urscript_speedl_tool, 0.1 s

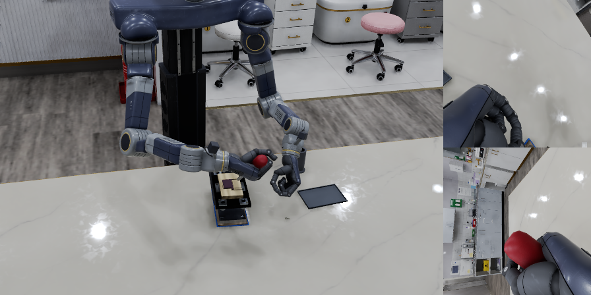R 167 836 1185, 81 -23 54, 57 54 -62, 0, tips 35 62 103, 20 36 71, 6 36 68, -9 33 63, -22 31 60. L 192 1051 1270, -75 38 -54, -65 -61 45, 0, tips 17 -42 106, 19 -50 108, 6 -44 66, -10 -42 59, -21 -40 53. Base. Camera 1149, 1 57 82, 100 -2 0

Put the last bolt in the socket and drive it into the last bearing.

speedl(in_tool([-0.051, -0.202, -0.046, 0.30, -0.47, -0.23]), a=5) # right
rq_move(255) # right
set_thumb([0.000, 0.000, 0.000]) # right
set_index([0.000, 0.000, 0.000]) # right
set_middle([-0.014, 0.000, 0.000]) # right
set_ring([0.000, 0.000, 0.000]) # right
set_little([0.000, 0.000, 0.000]) # right
speedl(in_tool([0.000, 0.000, 0.000, 0.00, 0.00, 0.00]), a=5) # left
rq_move(255) # left
set_thumb([0.000, 0.000, 0.000]) # left
set_index([0.000, 0.000, 0.000]) # left
set_middle([0.000, 0.000, 0.000]) # left
set_ring([0.000, 0.000, 0.000]) # left
set_little([0.000, 0.000, 0.000]) # left
set_base([0.000, 0.000, 0.00])
